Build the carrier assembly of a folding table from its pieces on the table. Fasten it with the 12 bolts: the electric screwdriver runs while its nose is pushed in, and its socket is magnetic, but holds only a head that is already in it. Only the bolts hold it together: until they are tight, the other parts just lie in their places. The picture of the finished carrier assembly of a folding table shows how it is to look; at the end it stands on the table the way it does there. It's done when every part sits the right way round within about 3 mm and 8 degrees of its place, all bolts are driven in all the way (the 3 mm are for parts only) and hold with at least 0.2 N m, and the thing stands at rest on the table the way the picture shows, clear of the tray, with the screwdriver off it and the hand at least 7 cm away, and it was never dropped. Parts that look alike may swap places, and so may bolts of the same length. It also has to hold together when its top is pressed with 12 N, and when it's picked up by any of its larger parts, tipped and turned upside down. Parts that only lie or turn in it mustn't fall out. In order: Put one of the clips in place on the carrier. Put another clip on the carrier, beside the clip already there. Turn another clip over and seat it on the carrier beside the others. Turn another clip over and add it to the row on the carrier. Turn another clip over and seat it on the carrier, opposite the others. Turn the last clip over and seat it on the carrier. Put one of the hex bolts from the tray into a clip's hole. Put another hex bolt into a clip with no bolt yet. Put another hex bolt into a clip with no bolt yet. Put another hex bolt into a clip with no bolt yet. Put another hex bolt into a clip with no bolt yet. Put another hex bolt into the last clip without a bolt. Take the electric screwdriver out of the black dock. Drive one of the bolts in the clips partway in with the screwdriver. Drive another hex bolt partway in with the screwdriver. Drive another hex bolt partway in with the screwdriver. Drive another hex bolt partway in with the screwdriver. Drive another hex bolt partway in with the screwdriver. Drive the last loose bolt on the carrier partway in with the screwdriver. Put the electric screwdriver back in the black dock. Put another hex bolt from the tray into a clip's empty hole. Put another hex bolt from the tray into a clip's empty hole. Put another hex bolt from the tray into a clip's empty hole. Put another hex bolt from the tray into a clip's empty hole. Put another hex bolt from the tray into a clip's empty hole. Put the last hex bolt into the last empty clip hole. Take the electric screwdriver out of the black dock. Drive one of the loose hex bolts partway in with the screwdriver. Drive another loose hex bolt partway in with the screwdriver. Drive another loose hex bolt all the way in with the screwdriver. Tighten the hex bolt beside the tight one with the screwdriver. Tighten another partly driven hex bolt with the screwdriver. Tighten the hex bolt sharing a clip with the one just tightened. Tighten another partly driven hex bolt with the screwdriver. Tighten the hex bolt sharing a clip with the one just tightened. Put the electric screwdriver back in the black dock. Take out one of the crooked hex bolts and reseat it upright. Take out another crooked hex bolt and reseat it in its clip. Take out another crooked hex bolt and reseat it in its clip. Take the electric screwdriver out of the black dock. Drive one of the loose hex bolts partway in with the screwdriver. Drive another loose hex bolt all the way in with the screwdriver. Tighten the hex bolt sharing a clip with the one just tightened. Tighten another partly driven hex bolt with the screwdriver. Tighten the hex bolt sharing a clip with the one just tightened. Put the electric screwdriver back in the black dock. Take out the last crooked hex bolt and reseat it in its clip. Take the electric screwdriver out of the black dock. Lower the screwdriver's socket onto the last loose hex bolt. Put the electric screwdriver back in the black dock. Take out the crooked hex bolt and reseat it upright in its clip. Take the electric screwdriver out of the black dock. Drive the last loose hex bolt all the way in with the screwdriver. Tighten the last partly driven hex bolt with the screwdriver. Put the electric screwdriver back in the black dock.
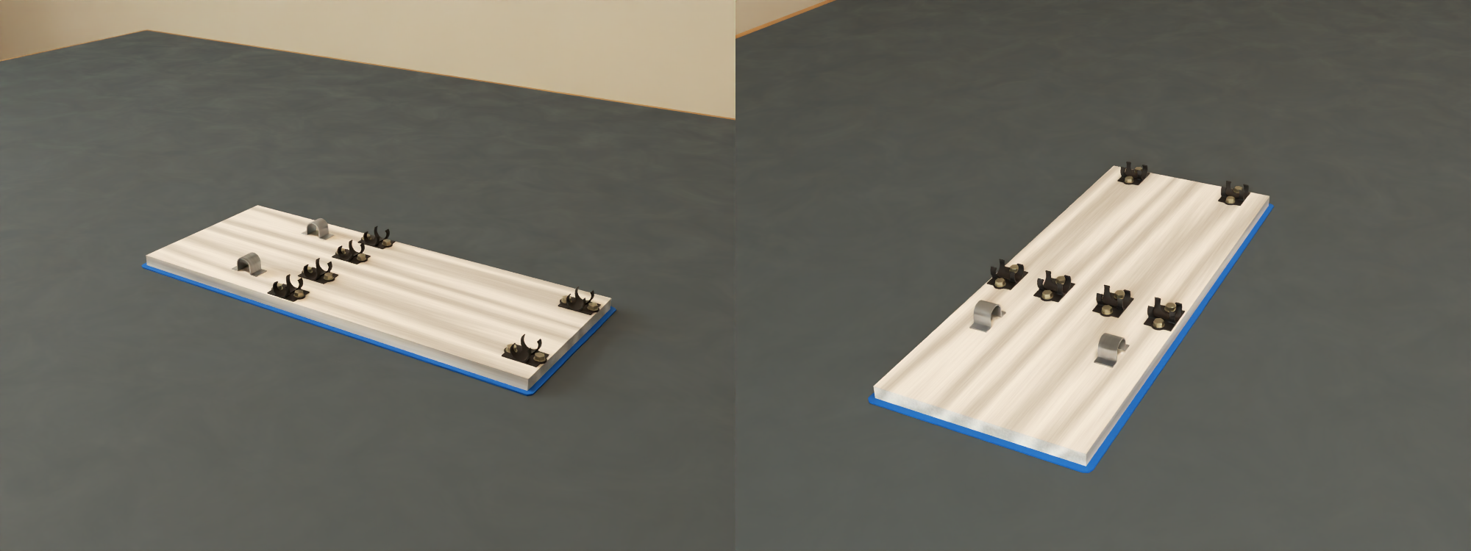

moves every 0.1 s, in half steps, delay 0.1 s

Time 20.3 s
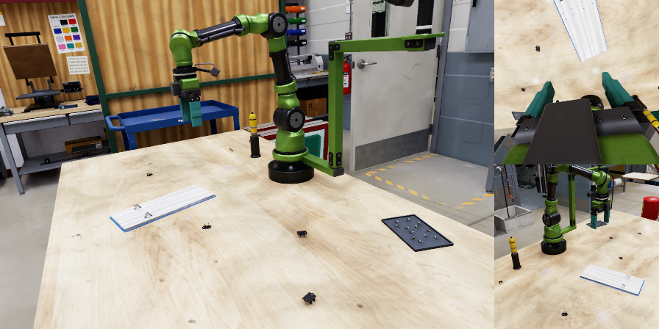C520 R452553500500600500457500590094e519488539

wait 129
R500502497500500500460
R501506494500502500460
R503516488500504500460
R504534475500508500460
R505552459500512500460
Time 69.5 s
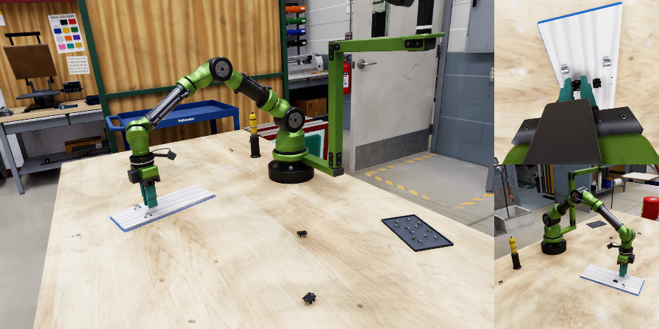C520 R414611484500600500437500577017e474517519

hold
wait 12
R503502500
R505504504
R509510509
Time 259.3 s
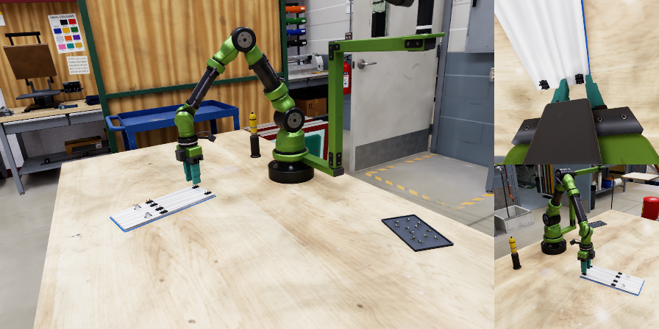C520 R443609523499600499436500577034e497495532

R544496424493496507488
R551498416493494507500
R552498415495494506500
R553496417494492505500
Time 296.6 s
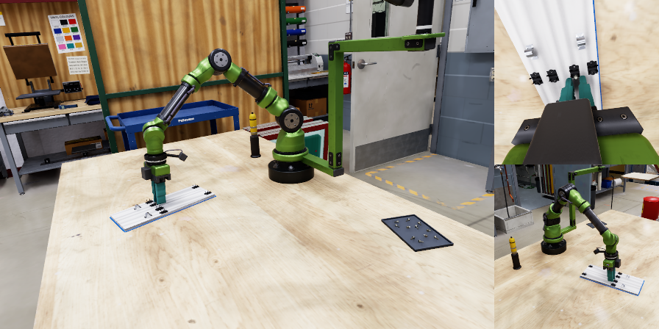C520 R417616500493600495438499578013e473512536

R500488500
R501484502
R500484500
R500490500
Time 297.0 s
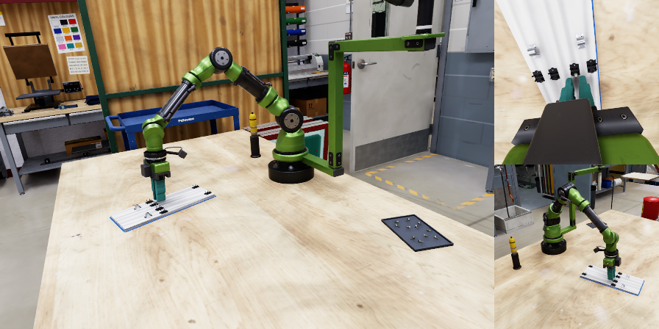C520 R417613500493600495437499578013e475511536

R500496500
hold
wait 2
Re506498481
hold
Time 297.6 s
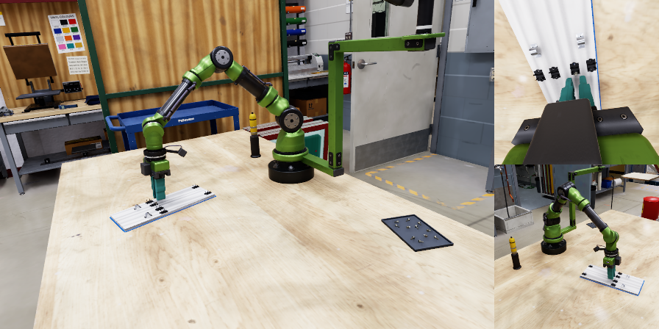C520 R417613500493600495438499578013e475510535

hold
hold
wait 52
R500496500
R500490500
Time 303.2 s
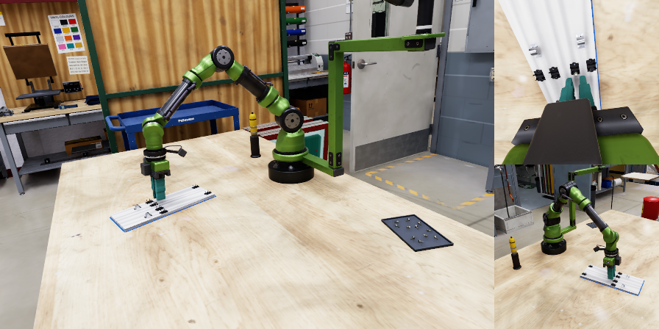C520 R417612500493600495438499578013e476510534

R502480499
R503468498
R510466490500500497500
R524476478502502496500
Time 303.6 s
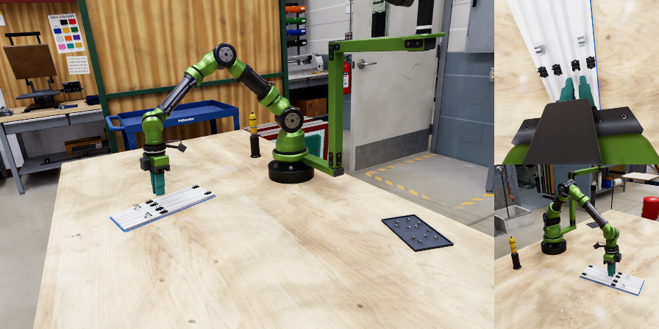C520 R418607499494600495438500578013e478507534

R542490460504504495500
R561498444505504494500
R574500432507504493500
R580502427506506491500
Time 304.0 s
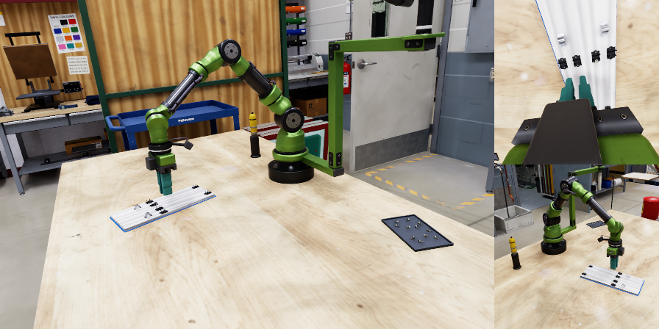C520 R430605488498600499440499580013e483505528

R582504426506508491500
R580502427506506491500
R580500427506506491500
R582502429506506491500
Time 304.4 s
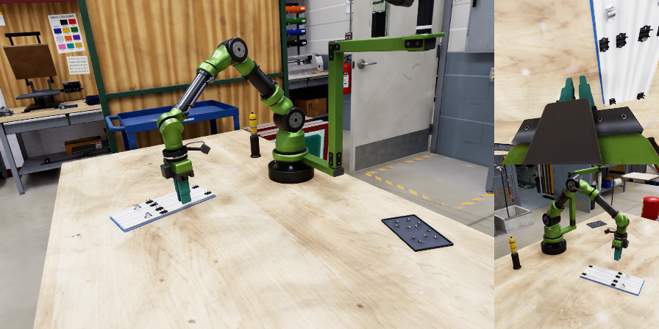C520 R447605472504600504444499583013e487505519

R584504432506506491500
R584504435505506489500
R586502438505506489500
R588502441506506491500
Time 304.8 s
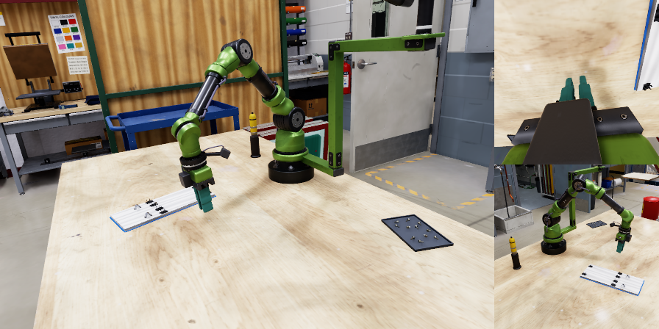C520 R466606458512599508448500585013e491507510

R591502444506506491500
R591502449505506489500
R592502453505506489500
R593502455505506489500
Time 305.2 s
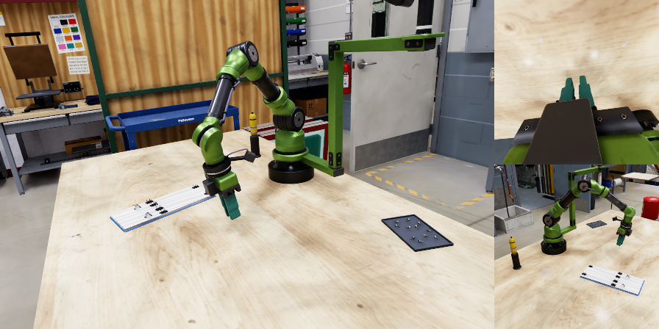C520 R485607447519597511451499587013e495509503

R596502458505506489500e514514472
R595502461503506490500
R596502465503506490500
R601502469505506489500
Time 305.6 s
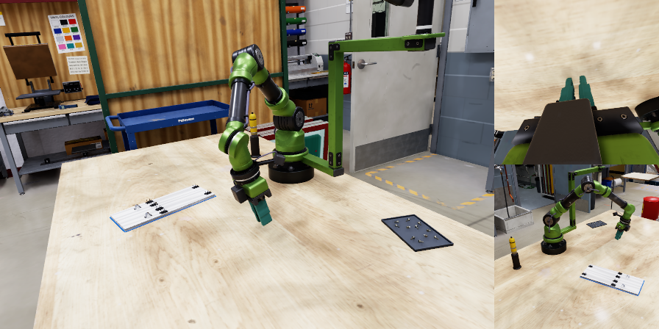C520 R506607438527595513455500589013e499512496

R602502473505506489500
R604502477503506490500
R604502479503506490500
R604502484505506489500
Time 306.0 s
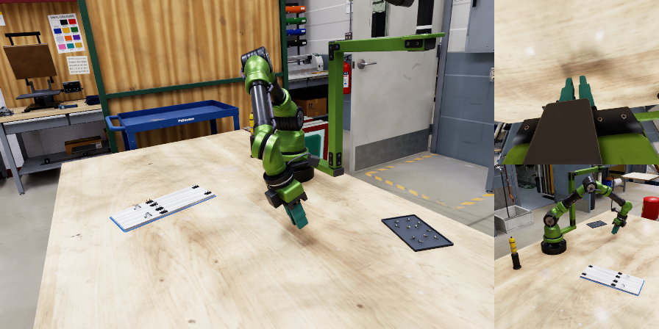C520 R528608433534593515459500591013e505514491

R605502485505506489500
R607502487503506490500
R608502489503506490500
R609502493505506489500
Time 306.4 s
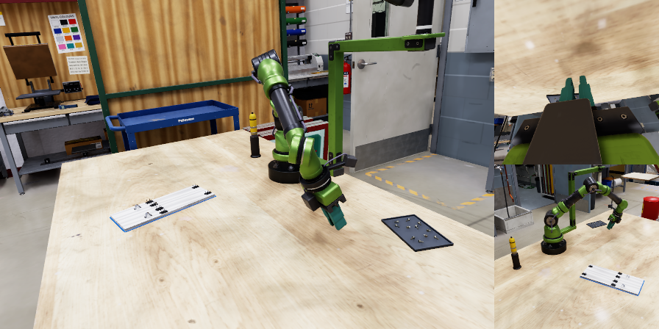C520 R551608430541589517463499593013e512516486

R610502495503506488500
R611502496502506489500
R609500498503506490500
R609500500503506490500e532518482
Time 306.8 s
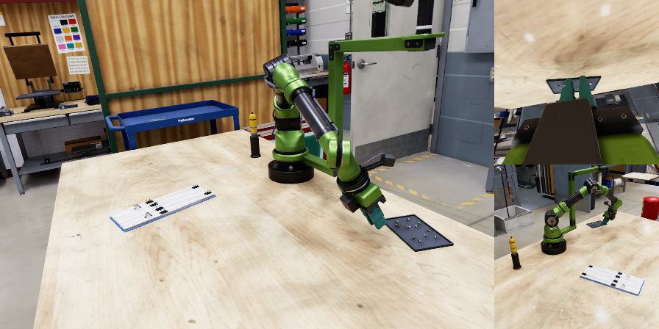C520 R575608430549586517467499595013e521520482

R598502503503506490500e519524482
R580504501501504492500e504528482
R556506499500504493500
R529514499e499520488
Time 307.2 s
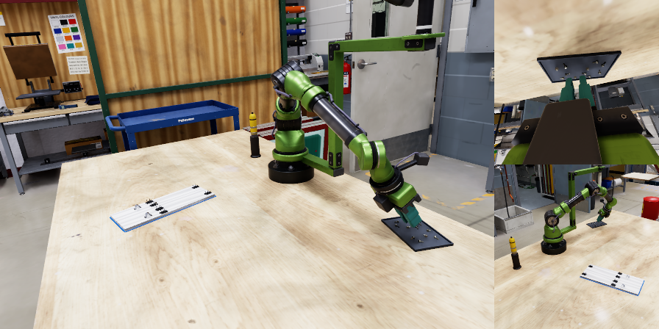C520 R592609430554582517471500596013e524525478

R513520501
R502516499
R500510500
hold
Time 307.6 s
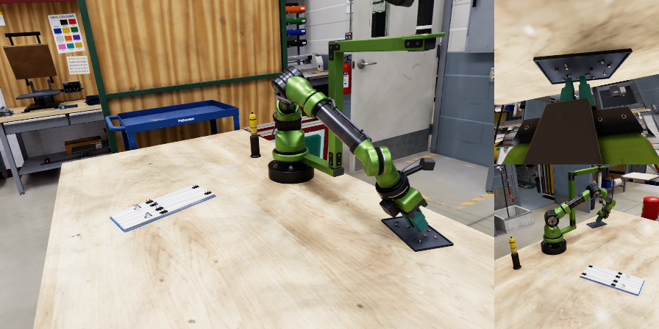C520 R594612430555582517471500596013e523527476

hold
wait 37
R501500502502500499500
R503500500502500496500
R506500501503498488500
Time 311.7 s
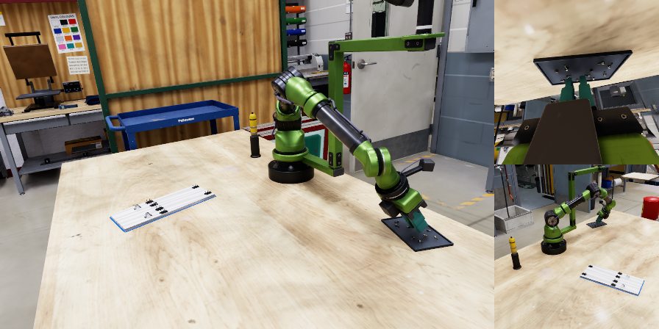C520 R594613430555581517471500596013e523528476

R508500501504498482500
R511500505508500477500
R514498505509500471500
R515498504511500467500
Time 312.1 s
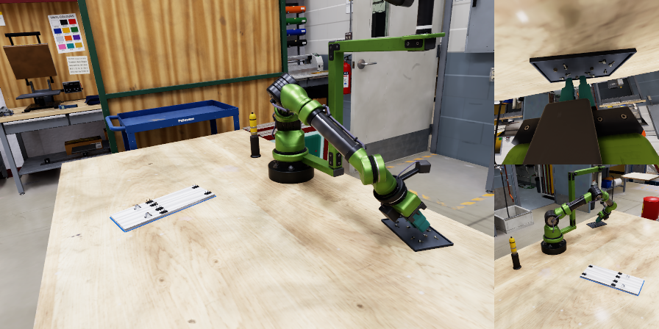C520 R596612431566572521470500596013e517534474

R515498504511498467500
R516500505510498466500
R515500504510498466500
R515500504511500470500
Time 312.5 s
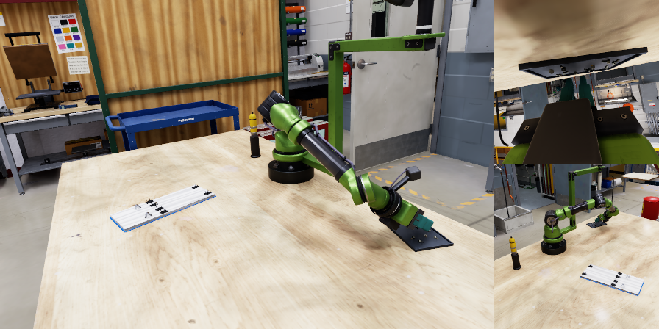C520 R599612432581552526469500595013e511547471

R512500503508500474500
R510500503506500481500
R506502501505500486500
R503504500
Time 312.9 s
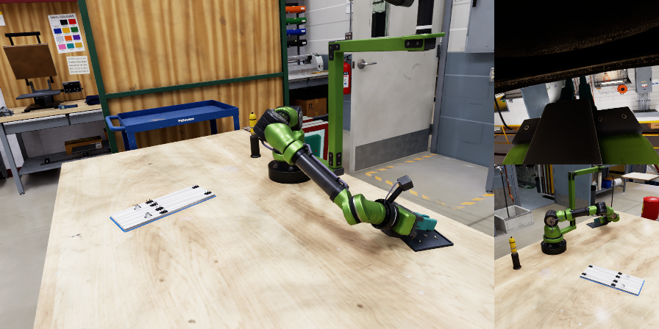C520 R602612432589536529469500595013e509555470

R501506502500500497500
R500508500
R500510500
hold
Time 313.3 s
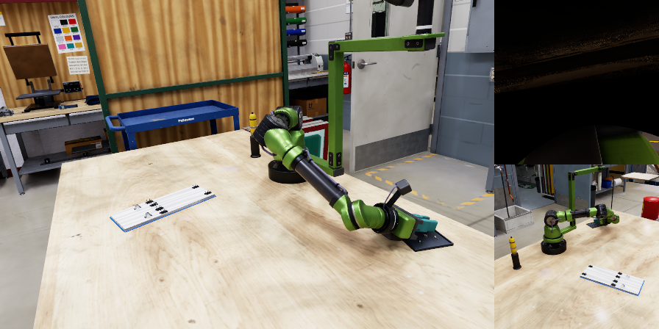C520 R602614432590533529469500595013e509557470

R500504500
hold
hold
hold
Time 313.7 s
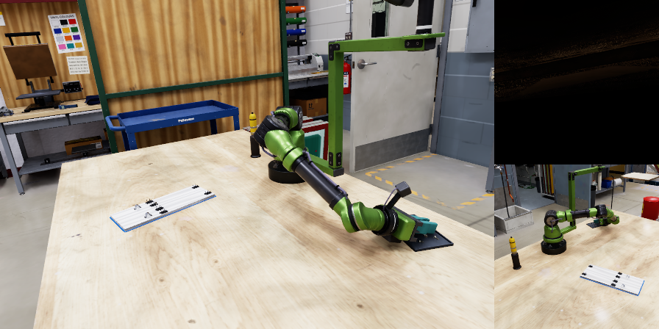C520 R602614432590533529469500595013e509557470

hold
Re532464497
hold
hold
hold
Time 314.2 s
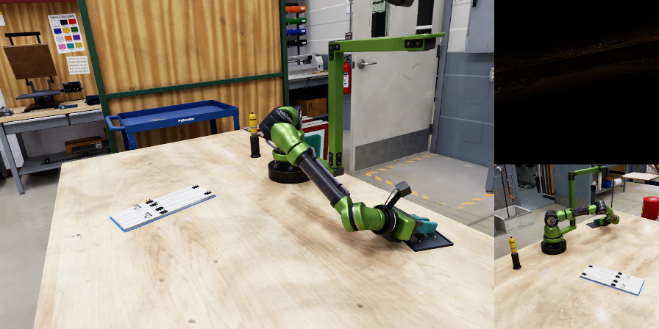C520 R602614432590533529469500595013e513553469

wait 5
R500500500500500500487
hold
hold
hold
hold
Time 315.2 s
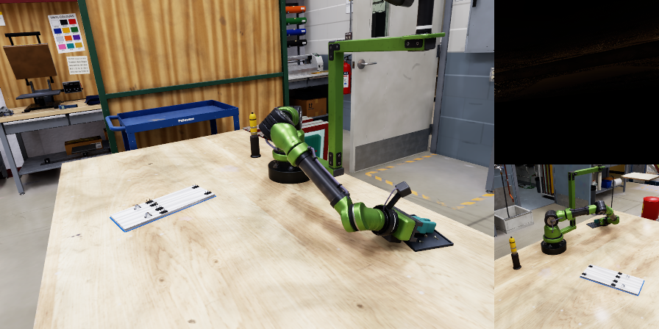C520 R602614432590533529469500595006e513553469

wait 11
R500496500
R500490500
R500478500
R497466500
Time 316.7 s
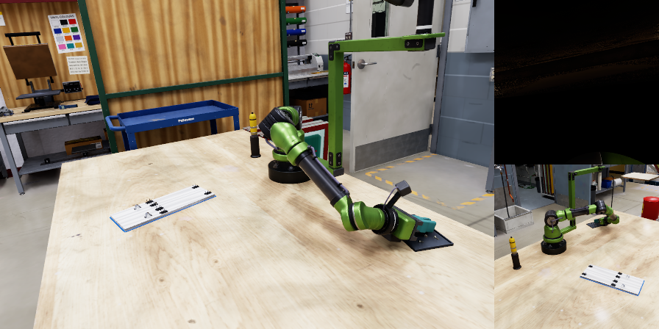C520 R602613432590534529469500595006e513552469

R482468498500498503500
R460480497497496507500
R435492492497496512500
R414498491495496516500
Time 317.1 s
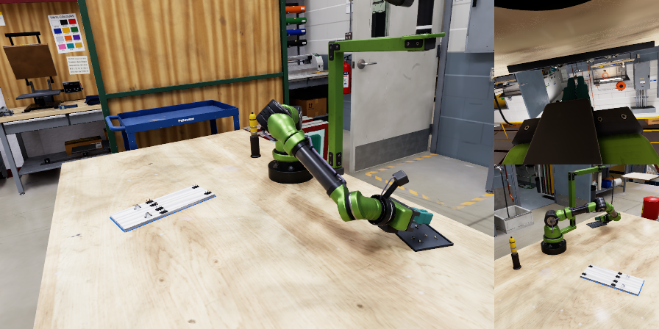C520 R596607432588537530468500595006e510545472

R401500490493494517500
R395500492494494519500
R395498492494494519500
R394500493494494519500
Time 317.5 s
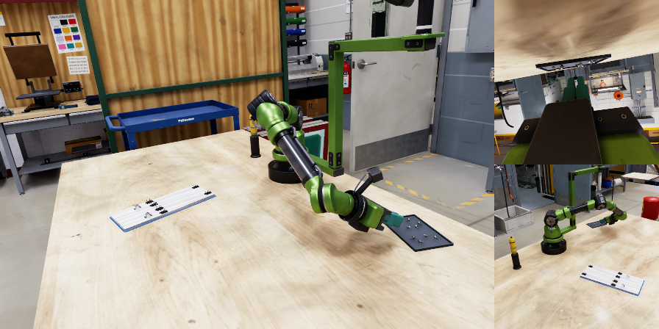C520 R575607430581550531465500594006e504539476

R395500495491492519500
R396498496491492519500
R398498499491494519500
R398498502494494519500
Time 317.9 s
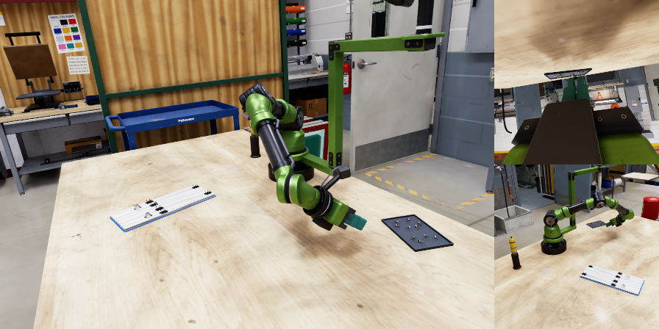C520 R552607429572562531460501592006e500534479

R397498505492494520500
R397500508491494519500e475486520
R398500509491494519500
R401500513491494519500
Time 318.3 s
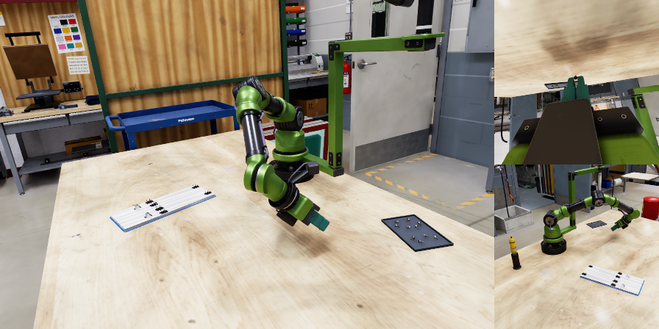C520 R530607430561573530456500590006e495531484

R403500516491494519500
R405500522491494519500
R406500526491492519500
R406502526490492517500
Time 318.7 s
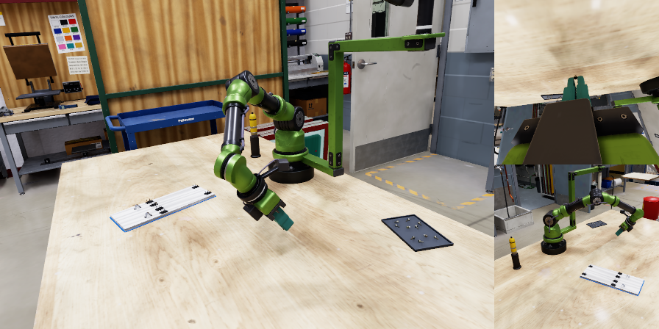C520 R509607434549583527452500588006e491526489

R405502529490494517500
R406500534490494517500
R408498537490494517500
R409500541490494517500
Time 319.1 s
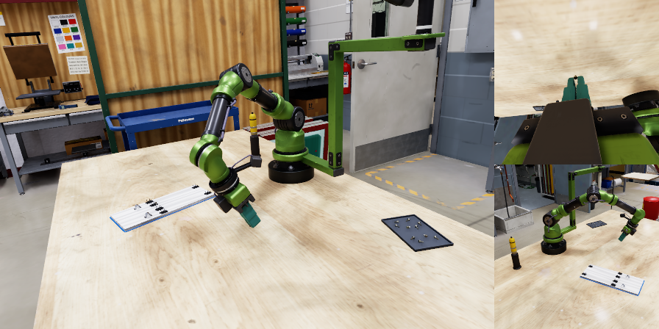C520 R489607440537590522448501585006e487521496

R411502544488494518500
R411502547488494518500e481476546
R410502550490496517500
R411500552490496517500
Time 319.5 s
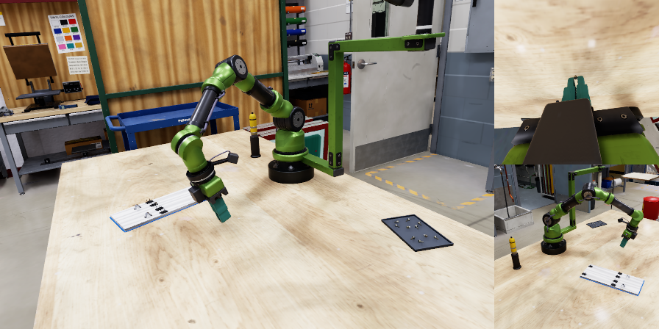C520 R469607450524596515444501583006e483516506

R411500554488494518500
R412502556488494518500
R412502559487494517500
R413500560487494517500
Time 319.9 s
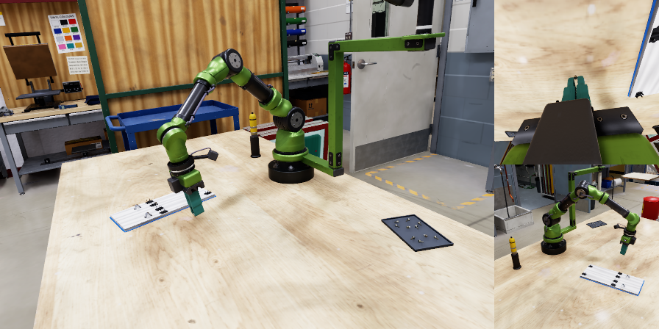C520 R450607462511599508441500581006e481512515

R414500562489494515500
R417500563489494515500
R425500557489496515500
R440502546492496513500
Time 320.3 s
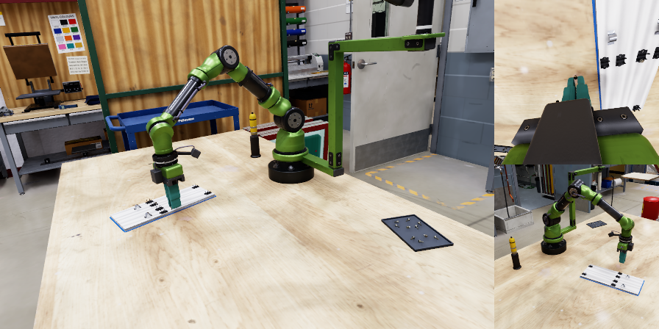C520 R432607475500600499438501578006e478510525

R461506531496498508500
R480514517498498504500
R493516507
R498514501
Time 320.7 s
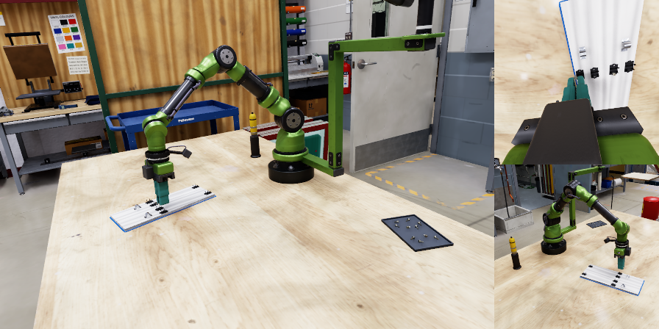C520 R425609481495600496436500577006e477510527

R500508500
hold
hold
hold
hold
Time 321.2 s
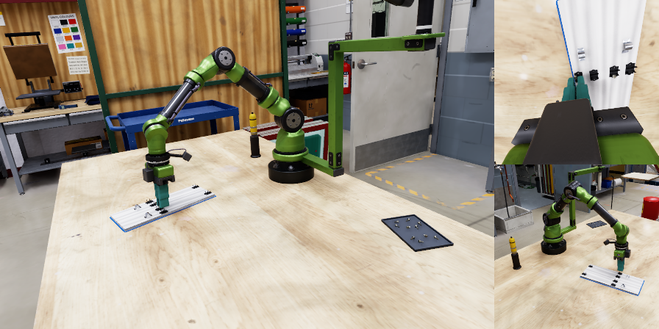C520 R425611481495600496436500577006e476511527

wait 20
R500502503
R500502510
R498502521
R495502531
R494504536
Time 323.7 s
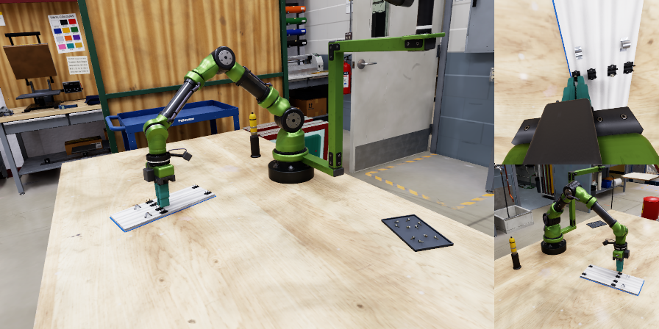C520 R424611484495600496436500577006e476510529

R494504536
R496502528
R497504520
R500506510
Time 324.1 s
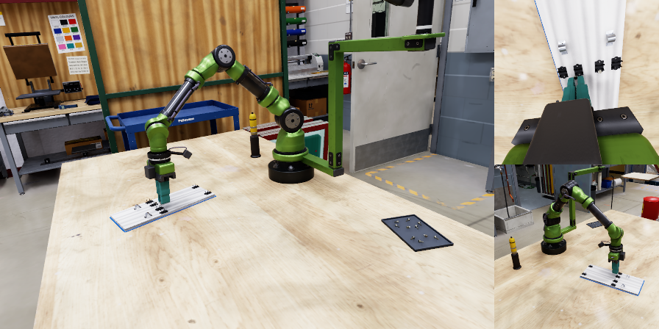C520 R423612491495600496436500577006e477509532

R501508504
R500510500
R500510500
R500508500
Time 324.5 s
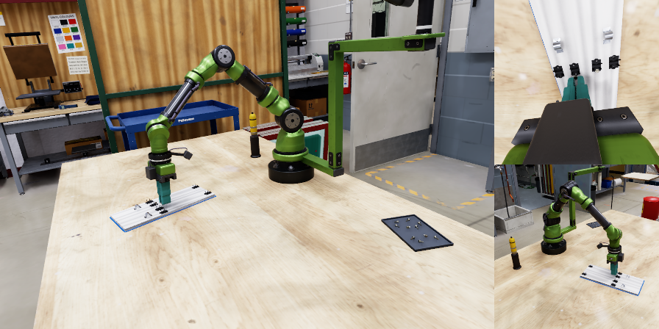C520 R423614492495600496436500577006e476510532

hold
R500502500
hold
hold
hold
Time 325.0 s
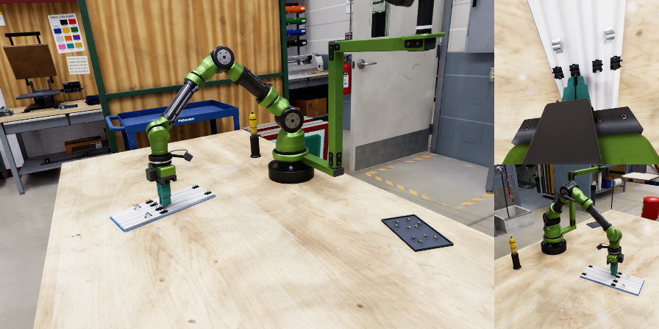C520 R423615492495600496436500577006e476510532

Re508496487
hold
hold
hold
hold
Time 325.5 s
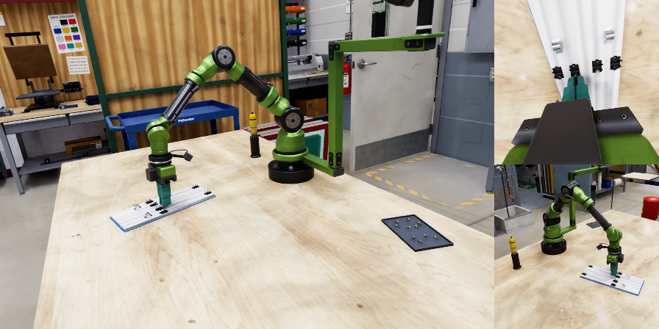C520 R423614492495600496436500577006e476510531

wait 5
R500500500500498500500
R498500501500494500500
R498500501500494500500
R498500501500494500500
R500502500
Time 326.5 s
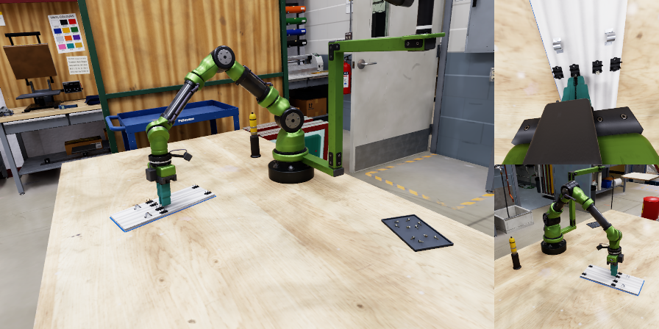C520 R423614492495600496433500574006e476510531

R500504500
R500506500
hold
R500502500
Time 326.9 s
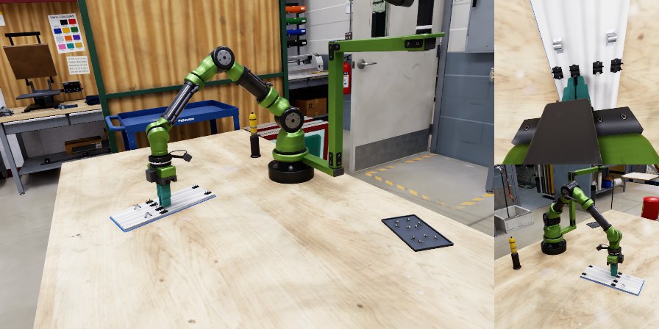C520 R423615492495600495433500574006e476510531

hold
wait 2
Re505498489
hold
hold
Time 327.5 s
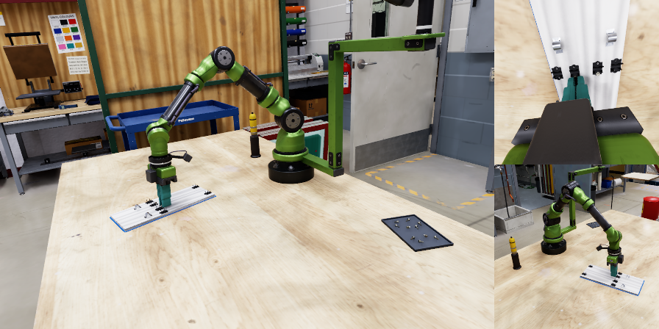C520 R423615492495600495433500574006e476510530

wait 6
R500500500500502500500
R500500500500504500500
R499500498500506500500
R499500498500506500500
